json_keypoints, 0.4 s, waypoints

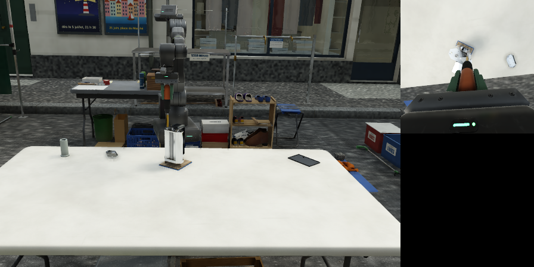R 503 -136 1127, 0 1 -100, -27 -96 -1, 30. Base. Camera 2268 -432 1518, -92 25 -31, 25 97 2
{"arm": {"points": [502.6, -136.9, 1246.9, 509.6, -111.9, 1127.1, 496.0, -159.9, 1126.6]}, "base": [0.0, 0.0, 0.000]}

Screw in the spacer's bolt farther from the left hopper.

{"arm": {"points": [503.2, -136.6, 1247.4, 504.5, -126.1, 1127.5, 499.0, -145.7, 1127.4]}, "base": [0.1, 0.2, 0.000]}
